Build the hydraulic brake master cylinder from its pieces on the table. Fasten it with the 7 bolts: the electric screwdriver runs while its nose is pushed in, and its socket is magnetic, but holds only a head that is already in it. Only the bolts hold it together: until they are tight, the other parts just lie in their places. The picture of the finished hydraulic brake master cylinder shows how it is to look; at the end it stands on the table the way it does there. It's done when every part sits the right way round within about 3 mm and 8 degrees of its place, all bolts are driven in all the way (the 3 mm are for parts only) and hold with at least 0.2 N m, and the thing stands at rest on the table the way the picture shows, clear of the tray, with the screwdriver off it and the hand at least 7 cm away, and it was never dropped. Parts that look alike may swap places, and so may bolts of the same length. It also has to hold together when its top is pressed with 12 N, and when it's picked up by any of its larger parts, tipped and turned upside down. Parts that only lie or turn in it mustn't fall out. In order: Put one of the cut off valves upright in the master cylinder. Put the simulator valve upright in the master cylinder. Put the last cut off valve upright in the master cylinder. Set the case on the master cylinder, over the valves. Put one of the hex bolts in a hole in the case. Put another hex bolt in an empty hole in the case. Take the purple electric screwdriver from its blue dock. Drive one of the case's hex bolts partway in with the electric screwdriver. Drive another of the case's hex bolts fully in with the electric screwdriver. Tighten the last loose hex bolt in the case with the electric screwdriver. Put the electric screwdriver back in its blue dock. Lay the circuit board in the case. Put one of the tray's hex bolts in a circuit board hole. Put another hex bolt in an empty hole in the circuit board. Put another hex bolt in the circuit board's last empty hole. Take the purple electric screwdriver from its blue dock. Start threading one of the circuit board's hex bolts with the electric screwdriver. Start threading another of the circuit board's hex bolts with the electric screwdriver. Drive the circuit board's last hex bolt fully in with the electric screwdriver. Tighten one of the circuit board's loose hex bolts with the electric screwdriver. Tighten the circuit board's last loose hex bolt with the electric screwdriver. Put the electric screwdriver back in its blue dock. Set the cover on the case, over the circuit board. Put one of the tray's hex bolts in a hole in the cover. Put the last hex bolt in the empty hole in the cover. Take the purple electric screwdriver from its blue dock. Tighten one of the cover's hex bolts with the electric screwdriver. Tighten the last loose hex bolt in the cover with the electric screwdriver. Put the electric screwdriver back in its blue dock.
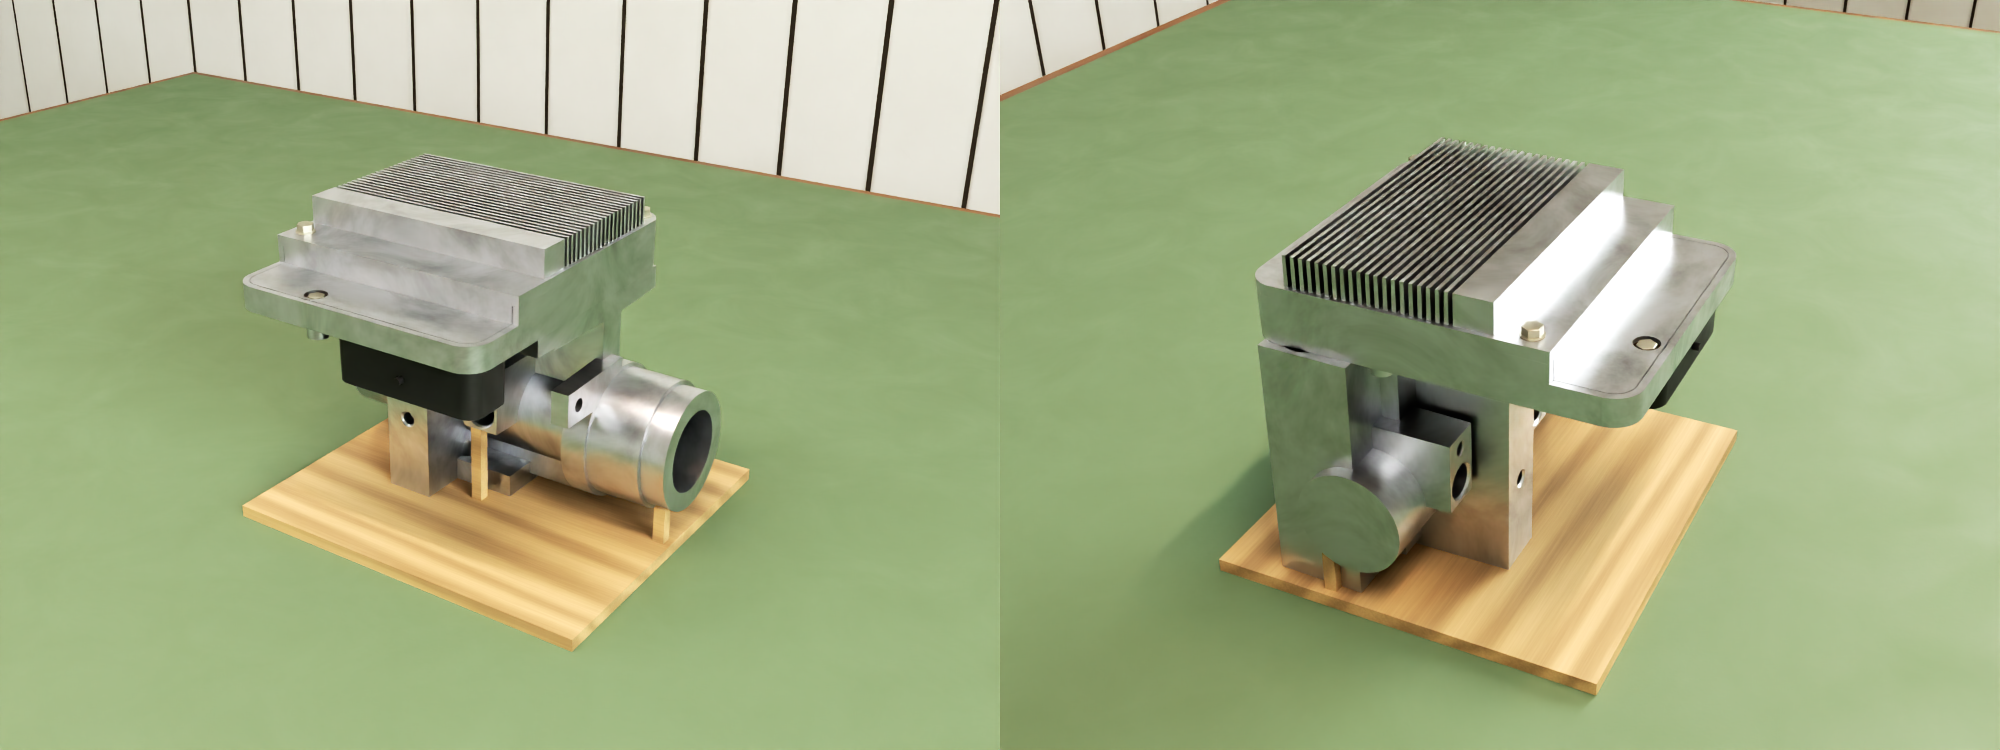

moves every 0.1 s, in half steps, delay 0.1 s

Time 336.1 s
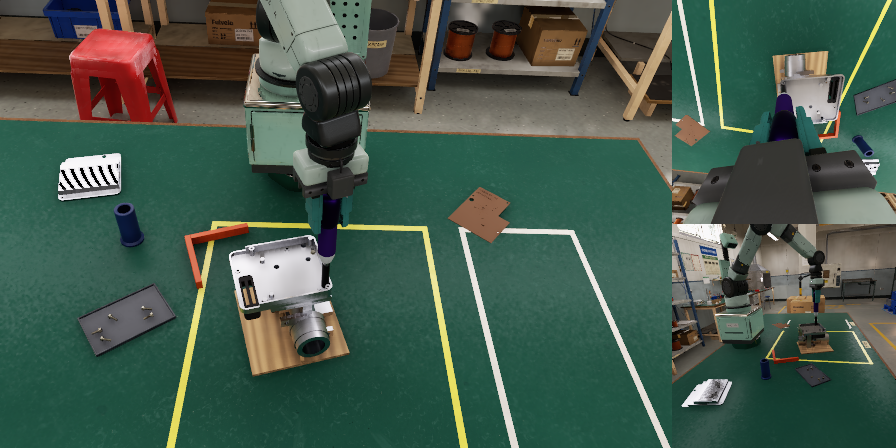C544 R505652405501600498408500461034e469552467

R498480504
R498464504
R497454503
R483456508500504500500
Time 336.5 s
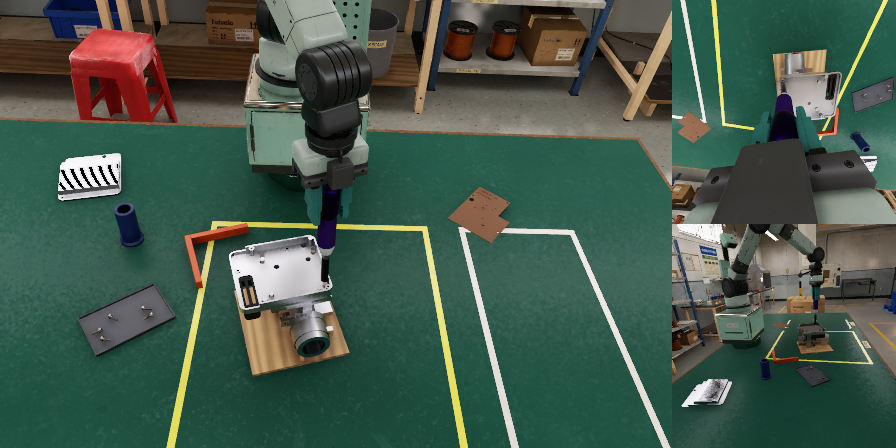C544 R505647406501600499408500461034e470551469

R453462524500512500500
R427470539500520500500
R412476548500528500500e482466568
R402482552500534500500
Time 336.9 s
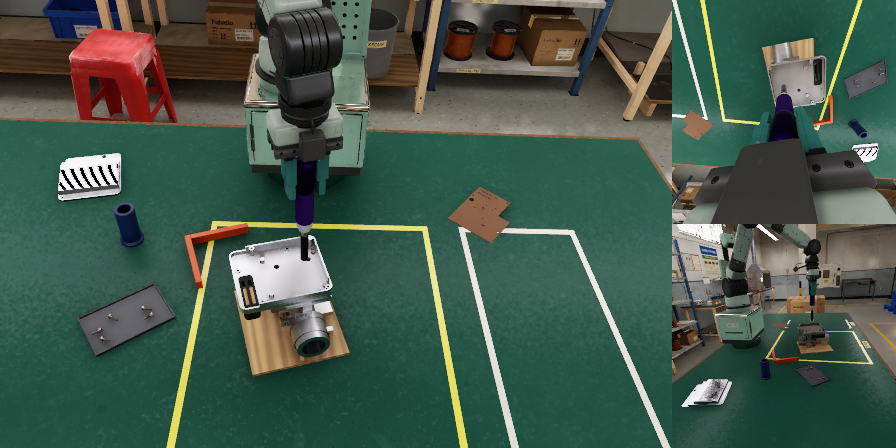C544 R494640412501600499404501472034e468545479

R403490550500534500500
R397494552500536500500
R399494555502536501500
R399496555502536501500
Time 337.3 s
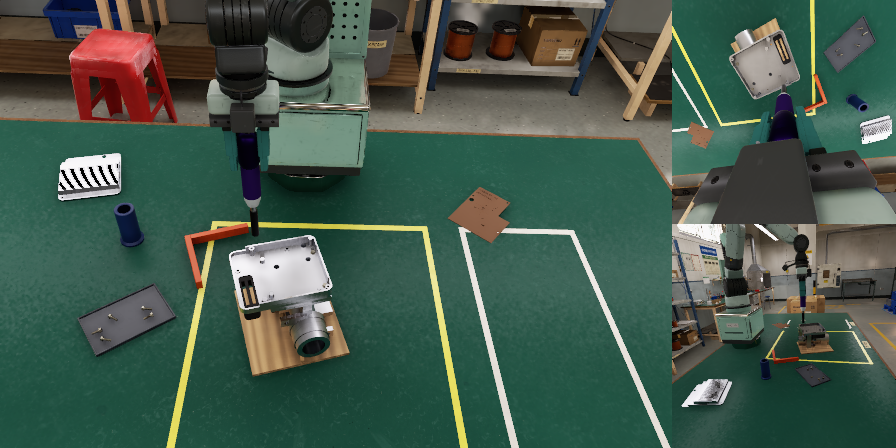C544 R472638423501600498400501498034e466539493

R398500550499536502500
R399504548499534502500
R401504549502534501500
R403504550502534501500e480500522
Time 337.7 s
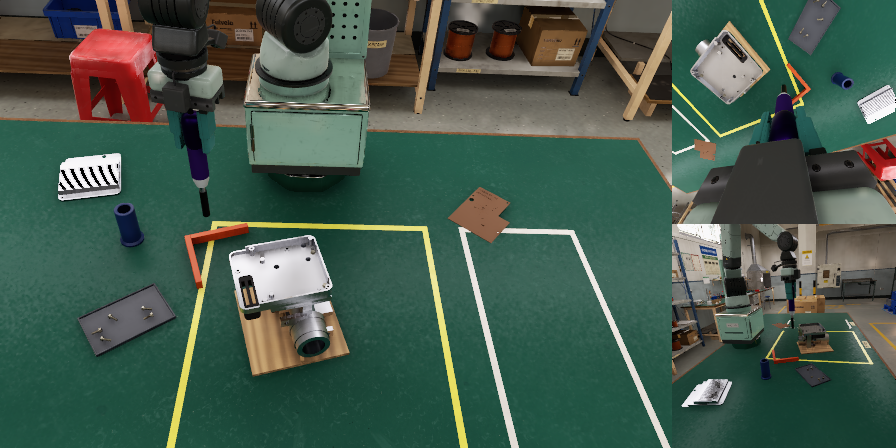C544 R450639434500600498403500525034e466536502

R404508553500532500500
R403512554500532500500
R400514555500530500500
R399520553500528500500
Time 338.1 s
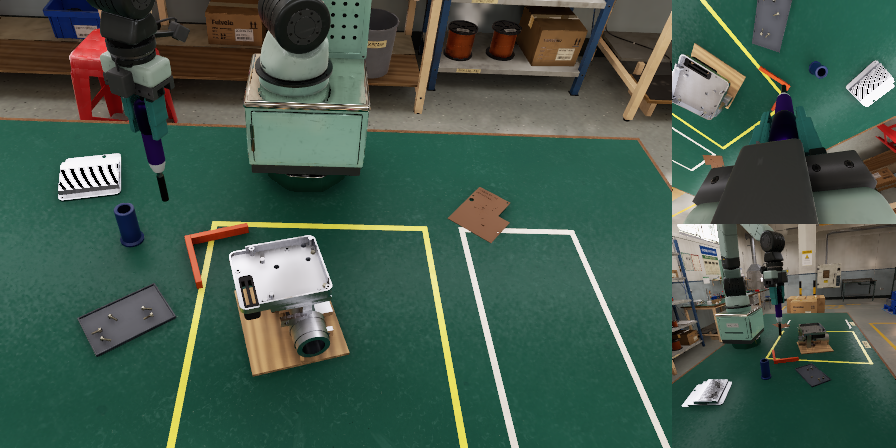C544 R429641446500600498412501547034e461536506

R401530549500524500500
R412540543501518503500
R433548535
R458550523500504500500
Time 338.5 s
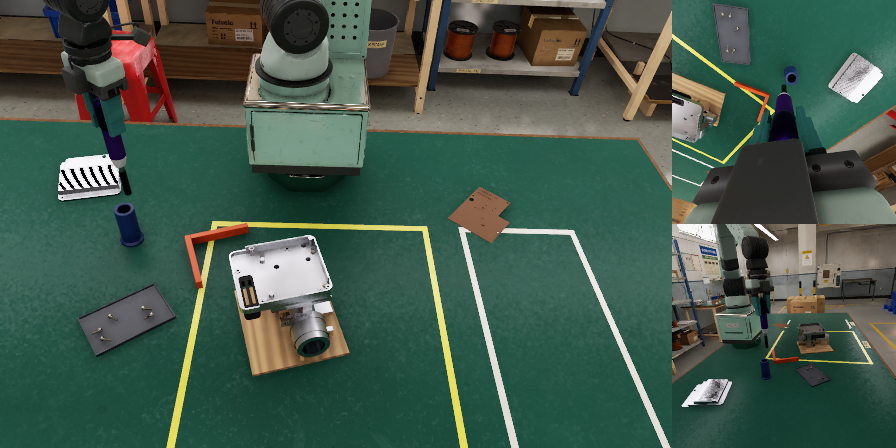C544 R409648456499600499421500561034e452540507

R483544508
R497530501
R501512498
hold
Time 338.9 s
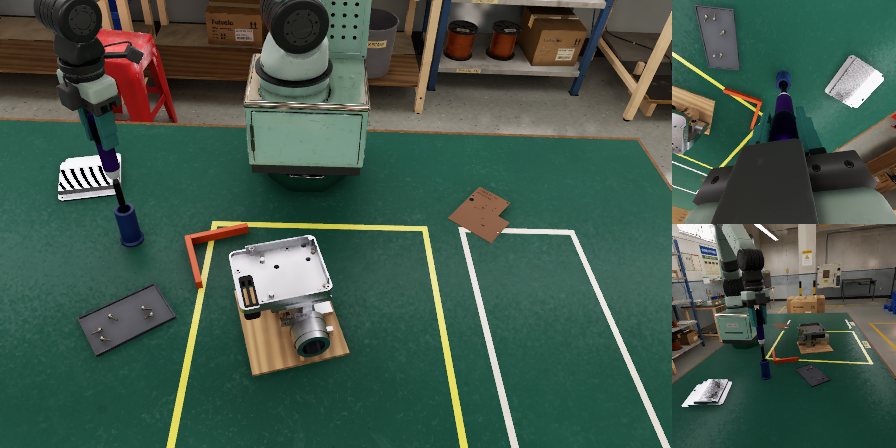C544 R405657458499600498421500561034e444543505

hold
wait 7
R502504501
R502516501
R502532501
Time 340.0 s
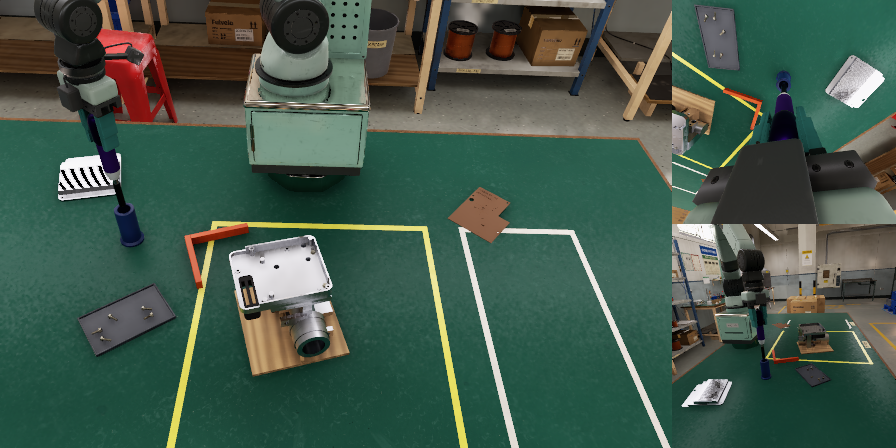C544 R405657458499600498421501561034e444544505

R500548500e471520487
R498558499
R498562499
R500556500
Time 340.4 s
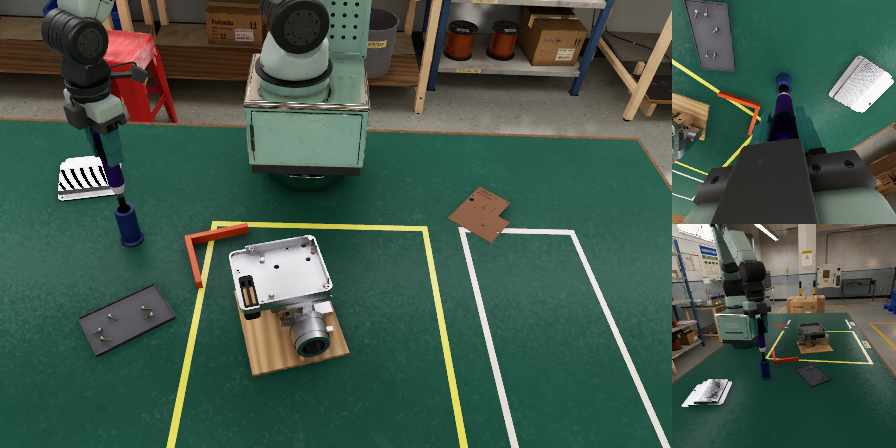C544 R405668458500600498421501561034e438548502

R502544501
R502530501
R501520498
R500514500
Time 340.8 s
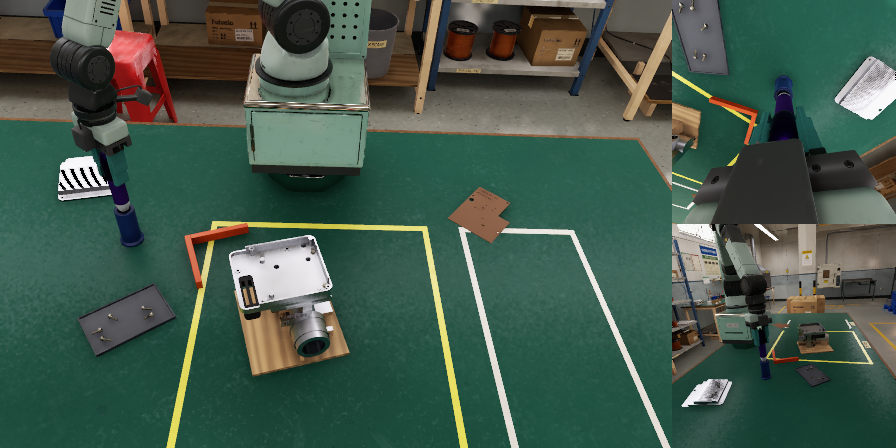C544 R405678458499600498421501561034e433553497

hold
hold
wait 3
R499502502502500501518
hold
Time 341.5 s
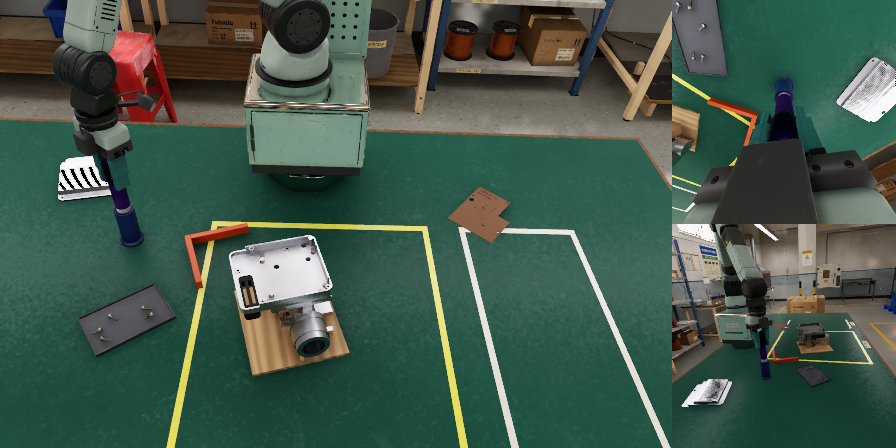C544 R405680458499600498421501561034e432554496

hold
hold
hold
hold
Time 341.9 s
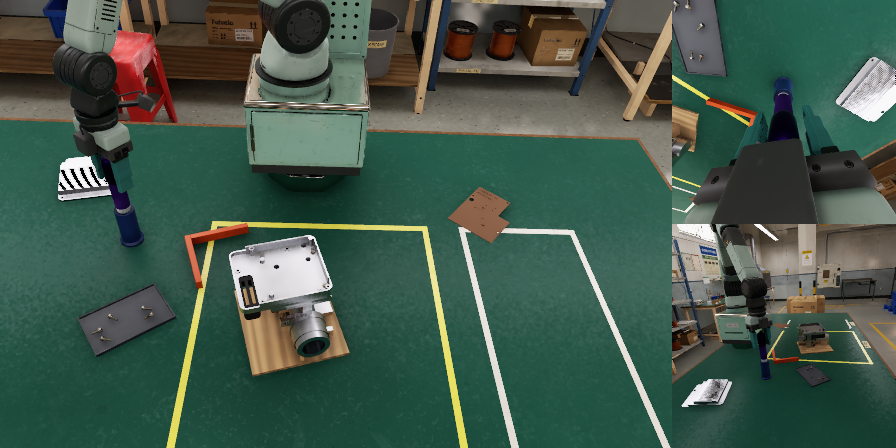C544 R405680458499600499421500561052e432554496

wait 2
R500496500
R501478498
R503458499
R502438501
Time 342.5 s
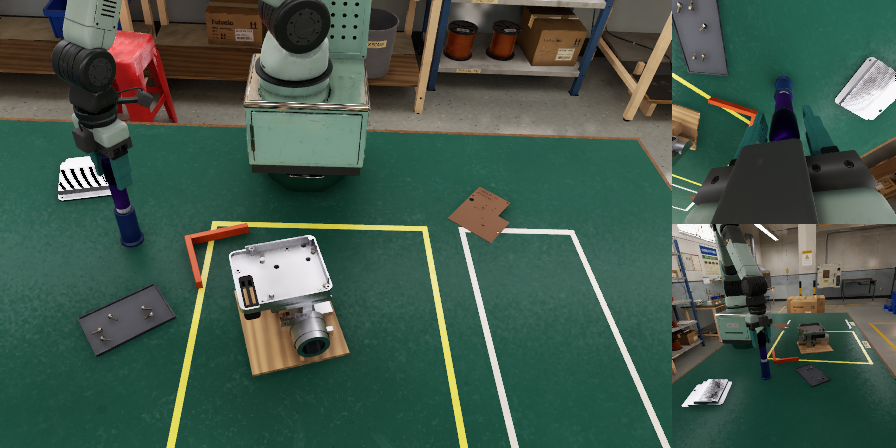C544 R405677458499600499421500561052e433553497

R500426504
R499432502
R500448500e522482525
R501472498
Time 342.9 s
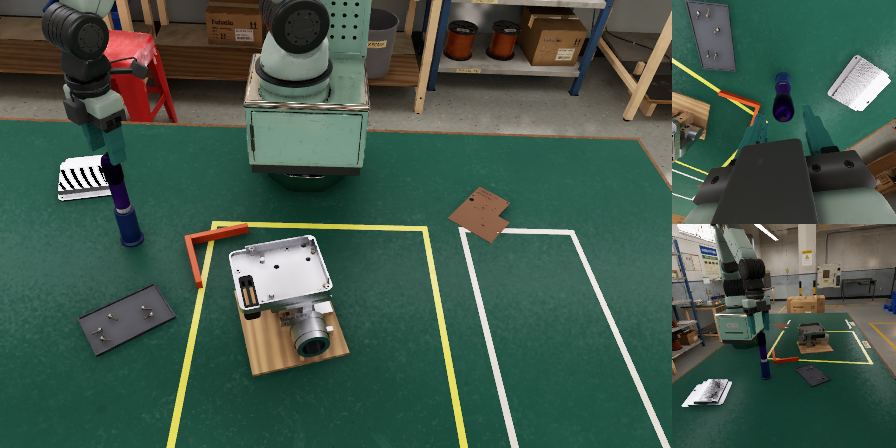C544 R405662458499600499421500561052e441546503

hold
hold
hold
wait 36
R503498499500498500500
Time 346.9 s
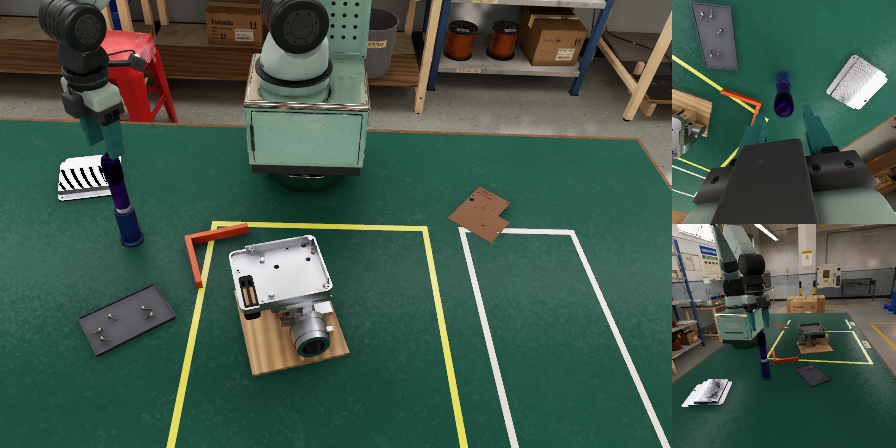C544 R405660458499600499421500561052e442545505

R515488489500494500500
R532478475501486498500
R557478459503468497500
R578484449506452496500
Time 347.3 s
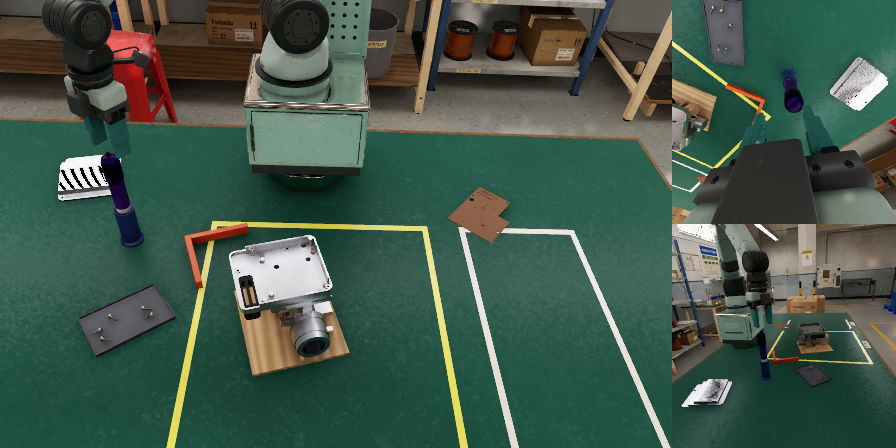C544 R410657454500600499416500555052e444544504

R589494449507444494500
R597500450506440492506
R601504456505438489500
R599504462505438489510
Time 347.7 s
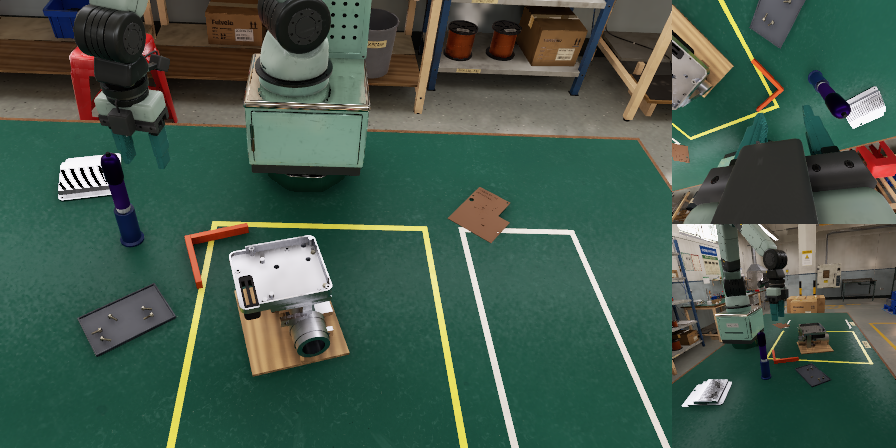C544 R430656443504600504401503515052e448543499

R602506465504438491500e498510473
R607506469502440490504
R609506473501440487500
R610506477502438486504
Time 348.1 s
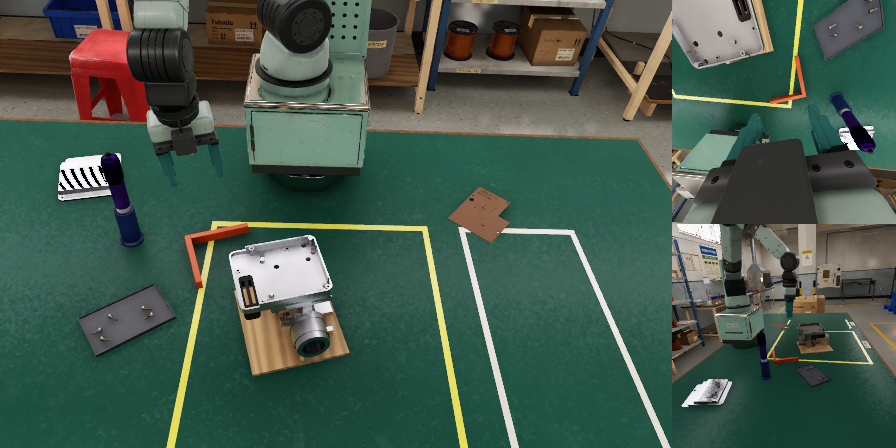C544 R453657436508599510406511469066e448545493

R607510483501442487500
R609512488499442487504
R606512495500444485500e498522460
R609512499498444484503
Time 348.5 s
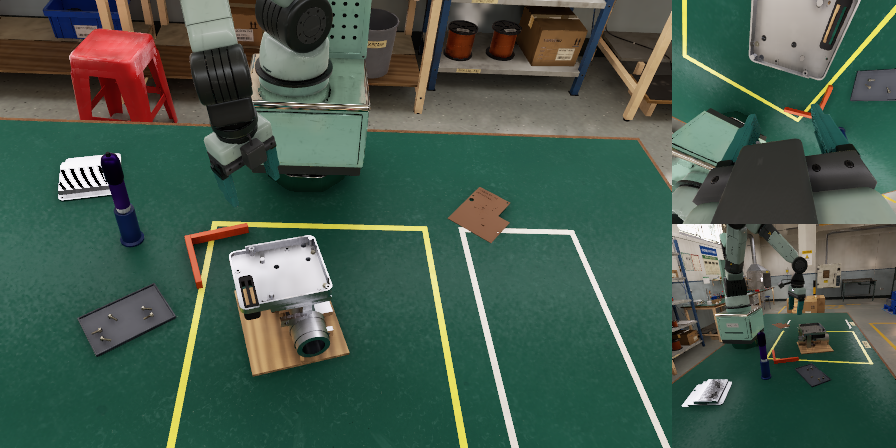C544 R477659433512598515430519431074e450549484

R610514503498446484500
R612514508498446484504
R606514512498448484500e510530450
R602512515496450483500
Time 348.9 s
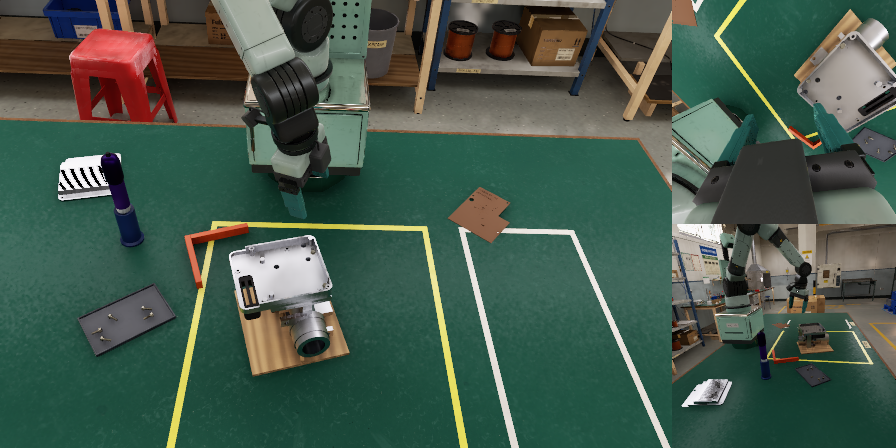C544 R501662434516597520466524409081e451554474

R604514520496452483500
R603516524496454483506
R603516529494454482500
R603518533494454482506e535538448
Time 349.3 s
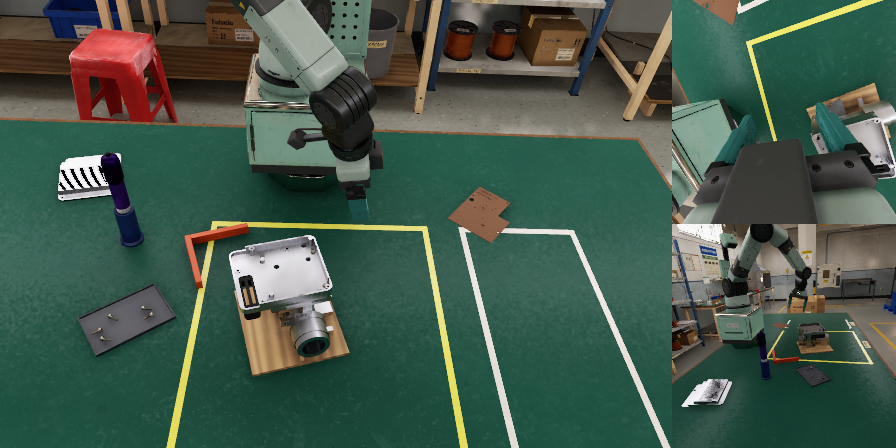C544 R523666439520595524504523403087e456561463

R602520537495456485500
R603522539495458485500
R599522544494462482500
R598524550494464482500
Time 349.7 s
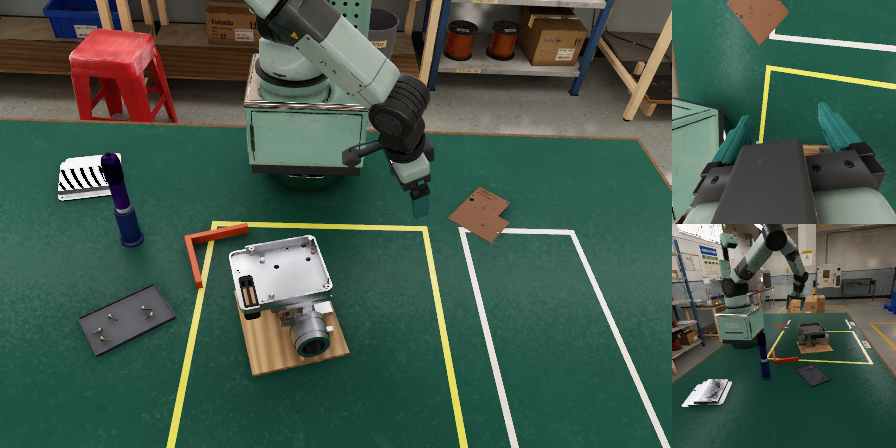C544 R545670447522594527538517409093e466568452

R596524556495464485500
R589524555495468487500
R586528558495470487500e573532477
R586532565495472487500
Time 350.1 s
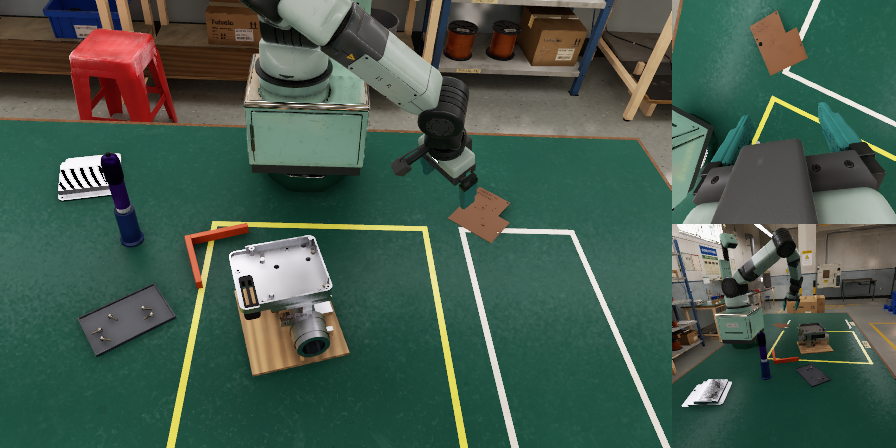C544 R566676459525592530561509422093e481575445

R582532567497478488500
R576530567498482490500
R572534570497486492500
R569538573497492497500
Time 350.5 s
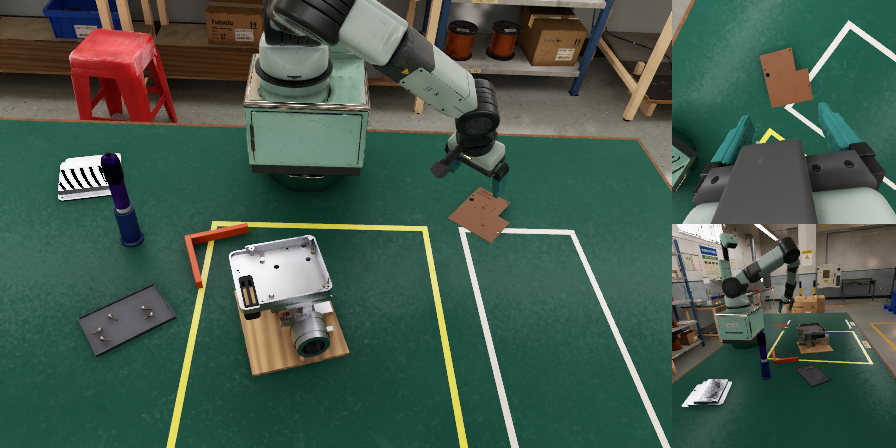C544 R583683474527591532574502433093e499581442

R565544573
R560550573
R553560570
R545568563
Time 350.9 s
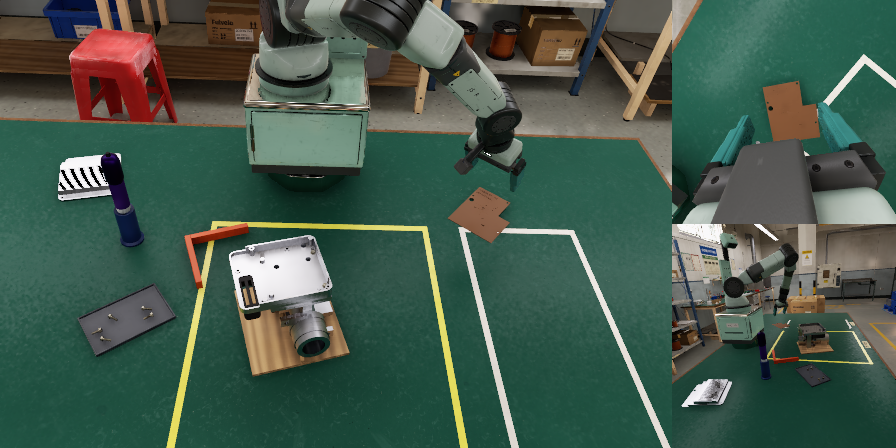C544 R597693490527591532576501435093e522584448

R531572546
R517570527
R508558512
R502538501
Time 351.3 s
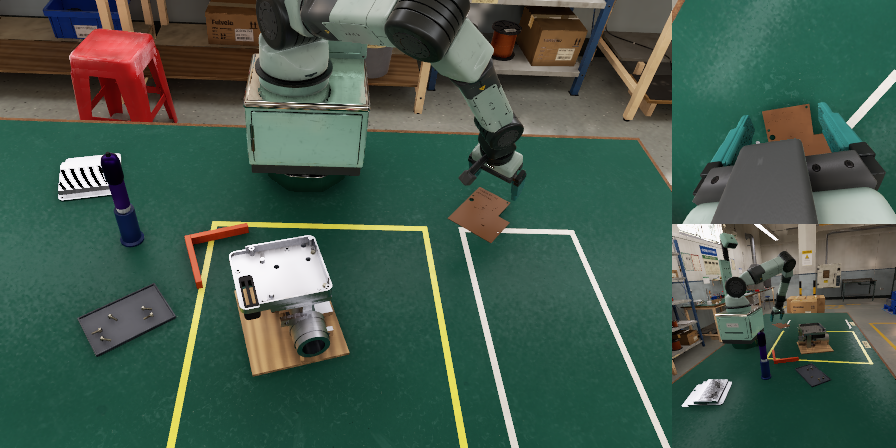C544 R602708499527591532576501434093e539592455

R499520497
hold
R500500500
hold
hold
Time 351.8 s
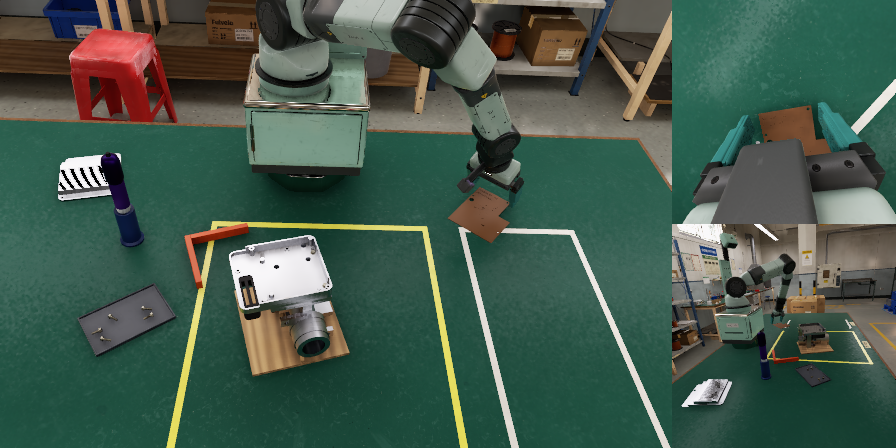C544 R603712499527591532575500434093e542595456

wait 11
R500504500
R500508500
R500512500
R501514498
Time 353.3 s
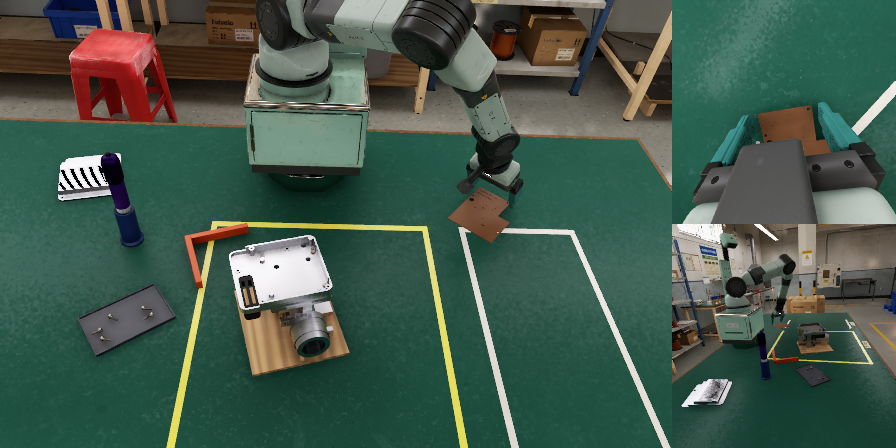C544 R603713499527591532575500434093e542595456

R501512498499500497500
hold
R500500500500500500500
hold
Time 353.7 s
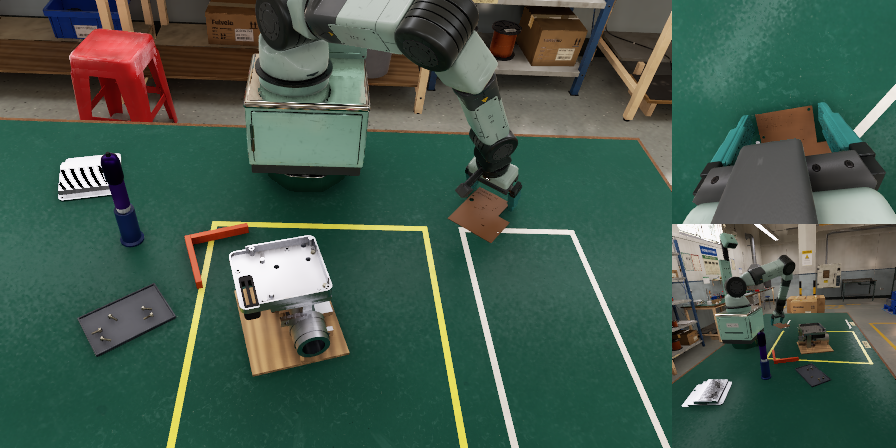C544 R603715498528591531575499434093e544596457

R500500500500500500477
hold
hold
hold
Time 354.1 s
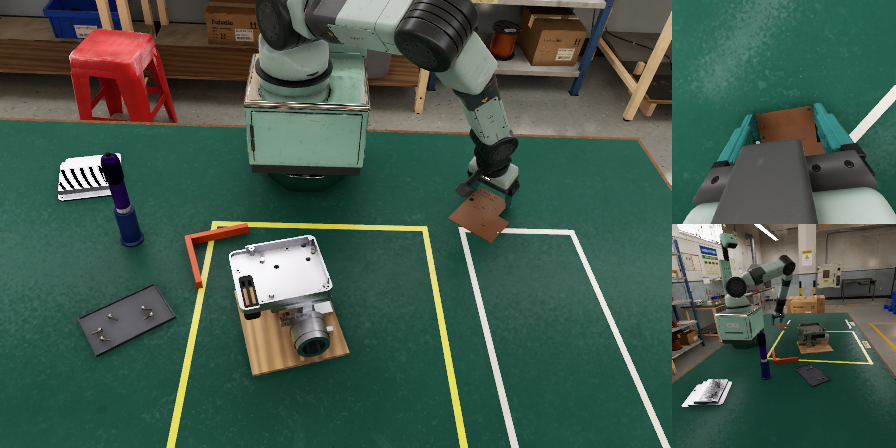C544 R603715498528591532575500434081e543596456

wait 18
R500494500
R500484500
R498468499
R496450498
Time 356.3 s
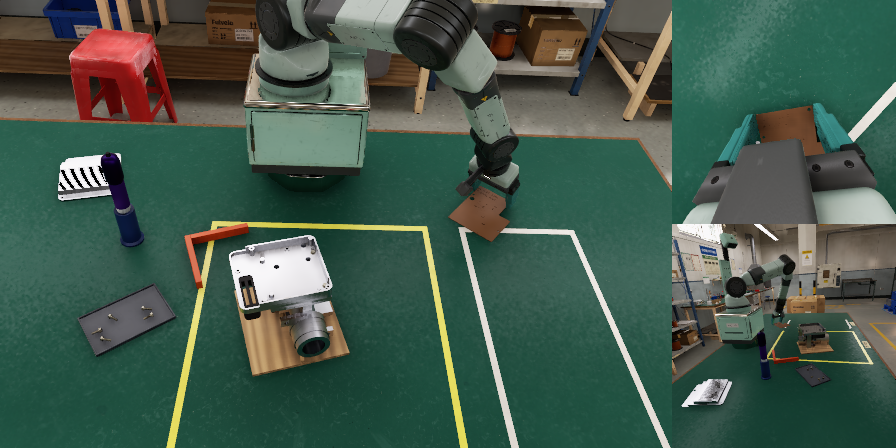C544 R603713498528591531575500434081e543595456

R485436489502506505500e457460484
R464432472503522512500
R447436456506536518500
R437446449508546523500
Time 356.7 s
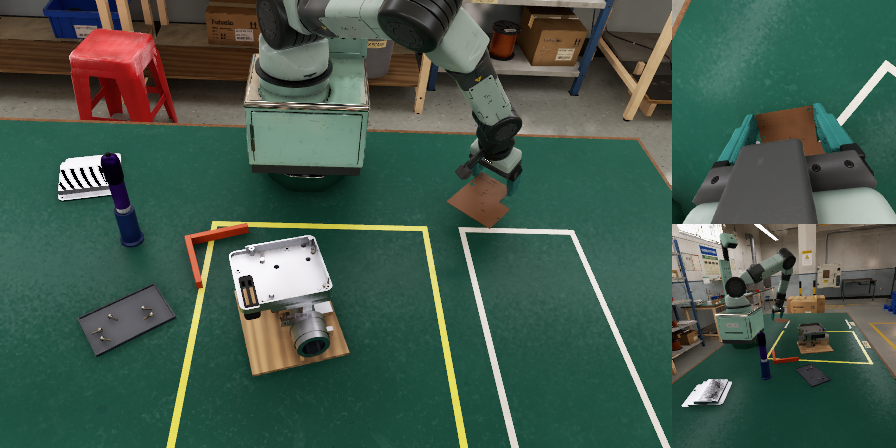C544 R599701495527592530570503429081e535586454

R434460450508552527500e440456494
R434470450507556529500
R438476452506554527500
R436478451504556526500
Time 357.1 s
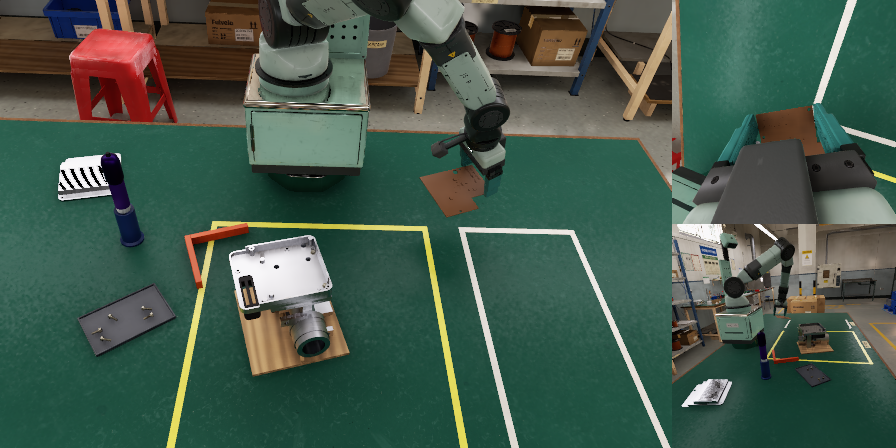C544 R585691484520594526537518409081e522574454

R440480453502556525500
R440480453502556525500
R440482453501556524500
R440484453499556523500
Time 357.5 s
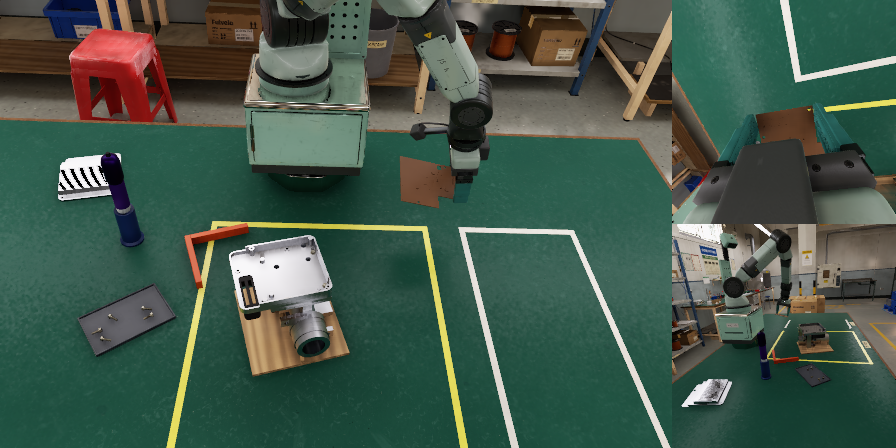C544 R571686474512597522492523403081e514565457

R440486453498556521500
R440486453498558521500
R438486452495558522500
R438488452494558519500
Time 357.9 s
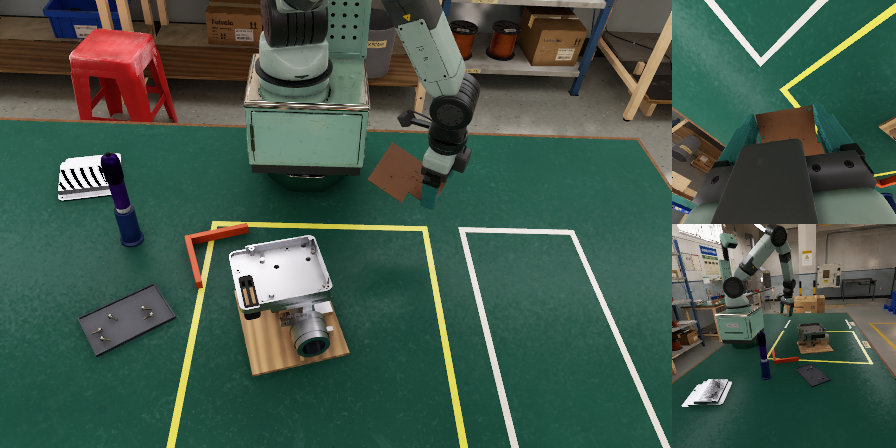C544 R558683464505598517448517416081e509558462

R435488453494558519500
R434488455494558519500
R433488454490558518500
R433490452489558517500
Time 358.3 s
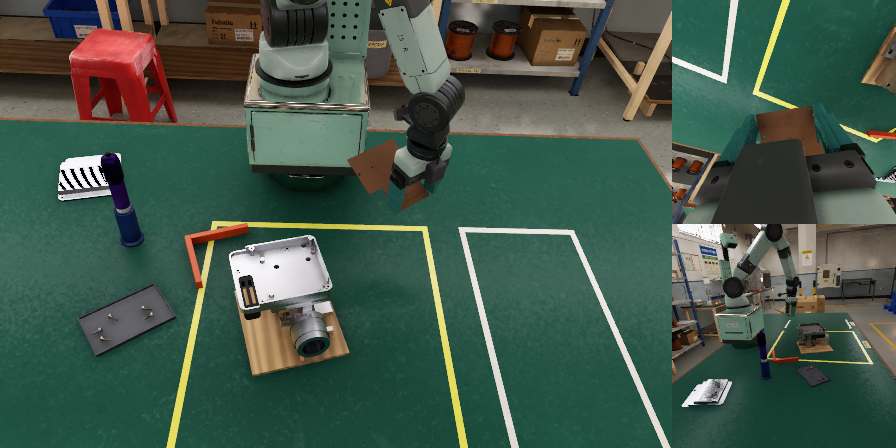C544 R544680453497599512416505446081e507553467

R434492450489558515500
R434492450489560515500
R436492451487558516500
R438492452485556515500
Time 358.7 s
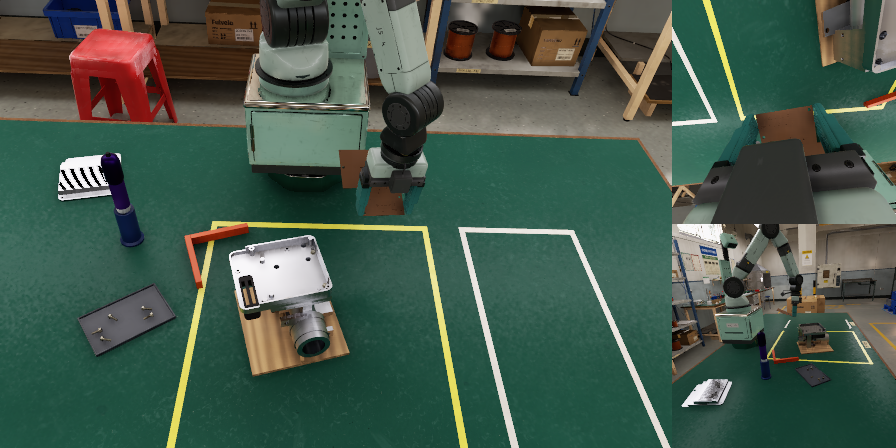C544 R530678443490599507401491489081e506551470

R435492453484558513500
R433492454483558510500
R427492452480558511500
R429494452480556511500e500504496
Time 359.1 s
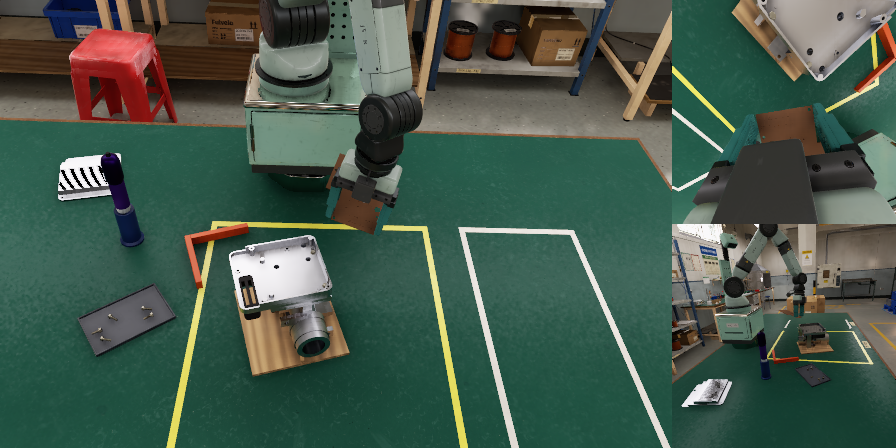C544 R516677432483599502407483533081e507550471

R427494452481558509500
R425494451479558508500
R422496449477556508500
R420498449475554507500
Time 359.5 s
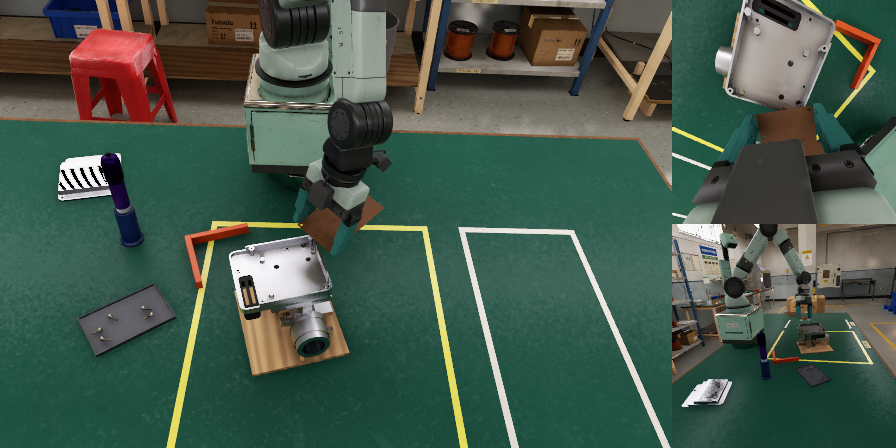C544 R500675422475597496432486572081e507551470

R416502447478552506500
R411504443481544505500
R419510450485530505500
R436518462490516502500
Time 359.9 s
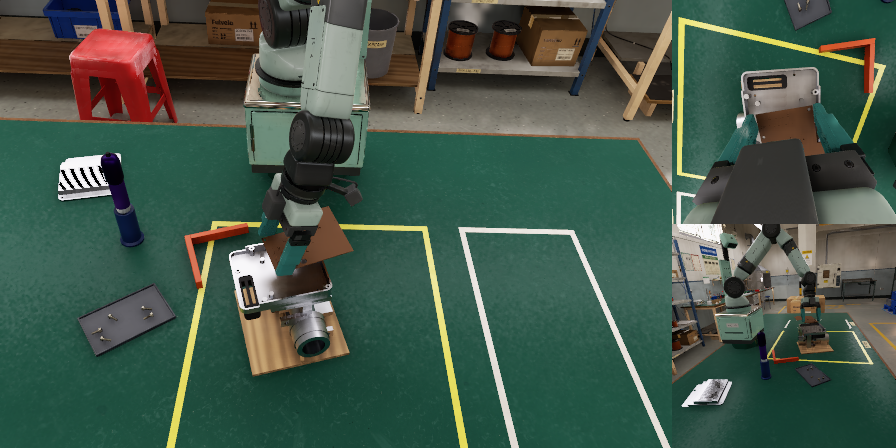C544 R482676410469595491464497593081e507556464

R461524475
R483526489
R496522498
hold
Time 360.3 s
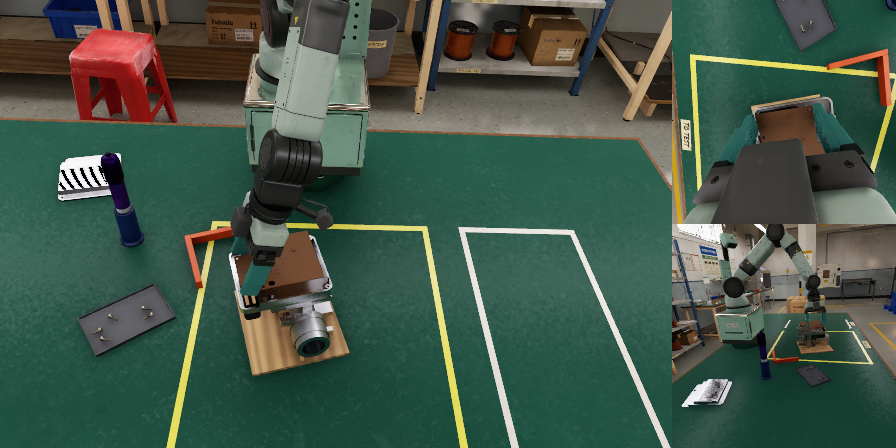C544 R472680404467594490471500596081e504561458

hold
hold
hold
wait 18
R500504500
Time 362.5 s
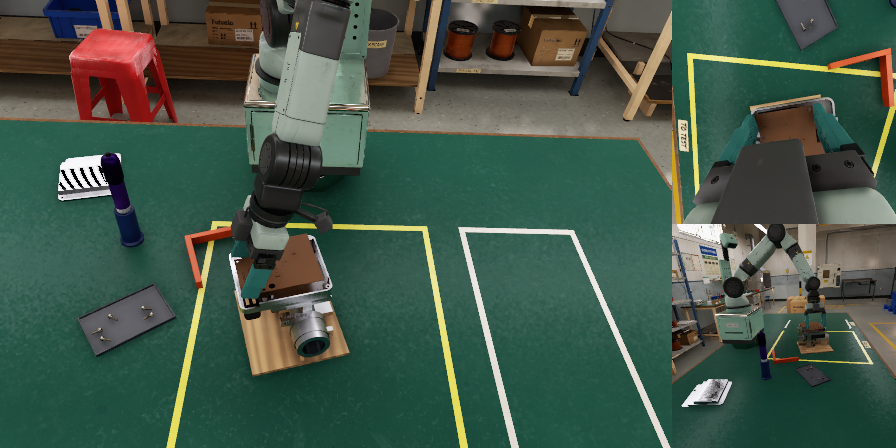C544 R472682404467594490471501596081e504561457

R498508499501502503500
R498510499
R500510500
R499510502
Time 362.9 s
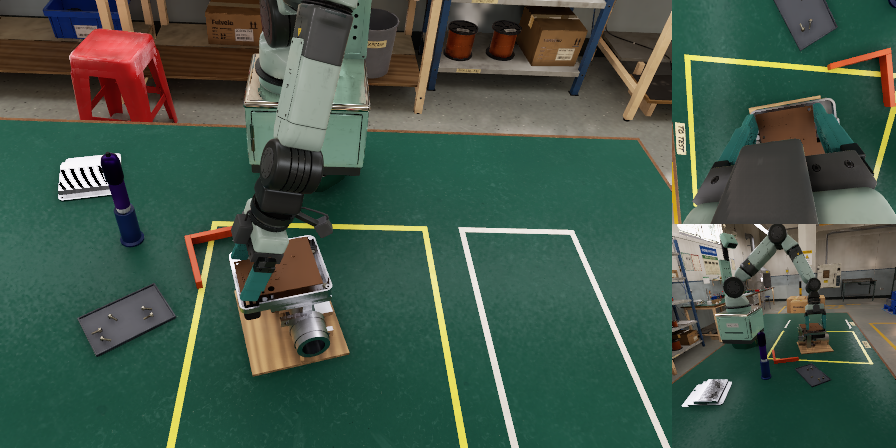C544 R471683404466594490472500596081e505563456

R499510502
R499508502
R500506500
hold
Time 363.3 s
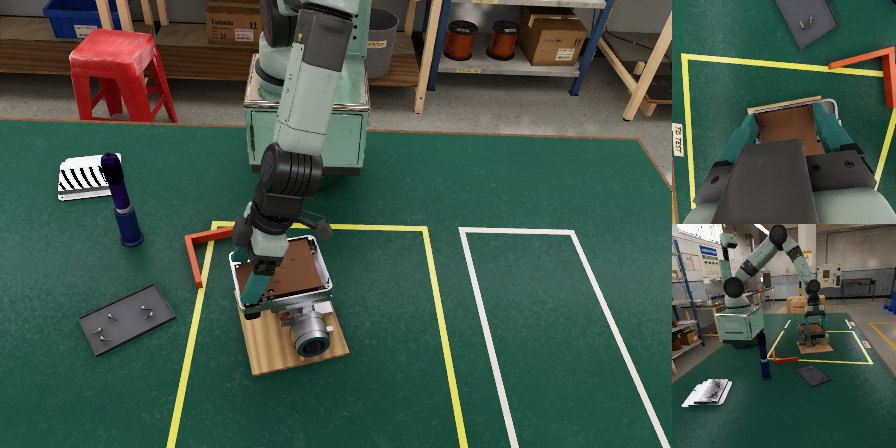C544 R471685404466594490472500596081e506564455

R501502498
hold
R500502500
hold
hold
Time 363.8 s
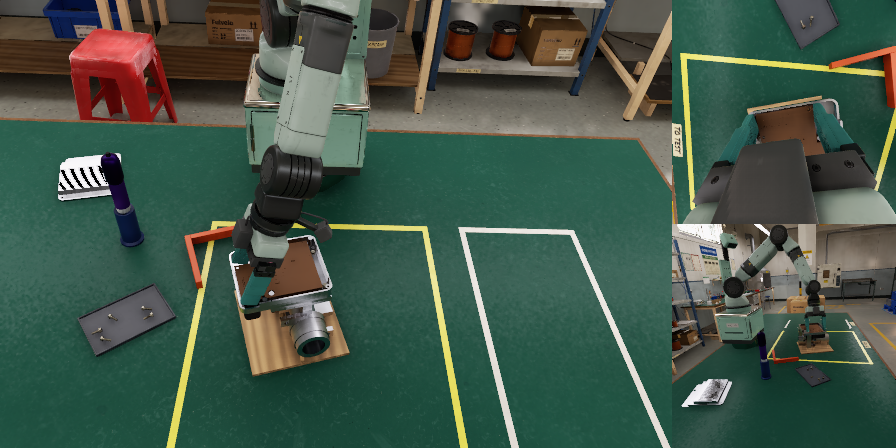C544 R471686404466594490472500596081e506565455

hold
R501500498
hold
R501502498
R500502500
hold
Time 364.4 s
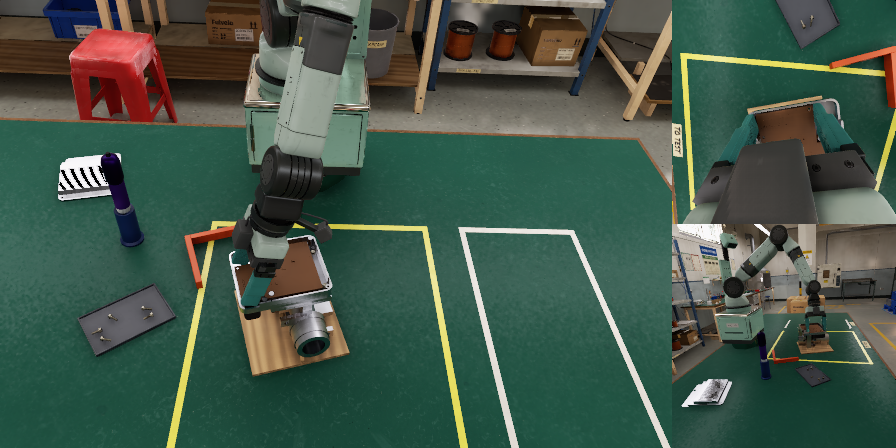C544 R472686404466594490472500596081e506565455

R499500502
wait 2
R500502500
hold
R500502500
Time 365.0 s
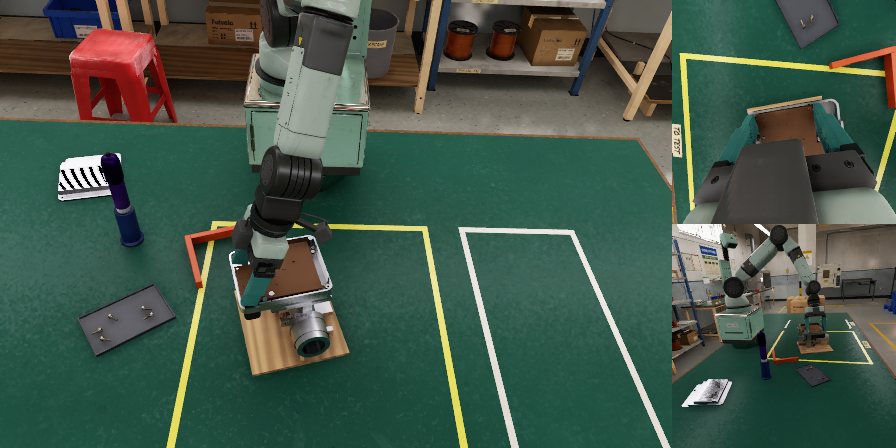C544 R471686404466594490472500596081e506565455

hold
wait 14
R500500500500500500514
R500500500500500500505
hold
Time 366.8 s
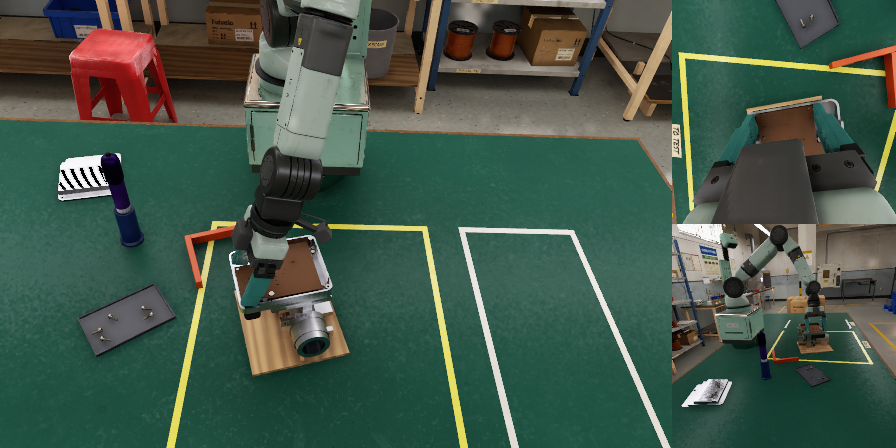C544 R471687404466594491472500596086e506565455

hold
R501502498
hold
R500502500
hold
R500500500
R500492500
